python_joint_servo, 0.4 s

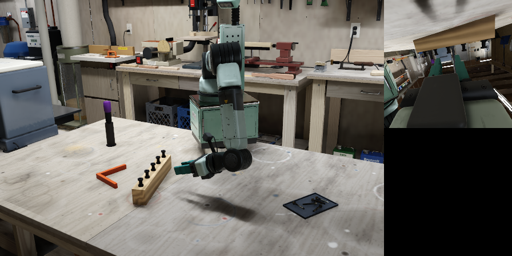R joints 11 72 4 88 -53 85 -14, 352 -252 93, -66 -67 -33, 71 -70 1, 34. Camera 1541 -449 627, -93 19 -31, 21 98 -3
arm.servo_j([0.185, 1.254, 0.061, 1.539, -0.919, 1.489, -0.236])
arm.gripper.move(0.034)

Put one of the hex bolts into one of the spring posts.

arm.servo_j([0.091, 1.226, 0.156, 1.454, -0.873, 1.475, -0.272])
arm.gripper.move(0.027)
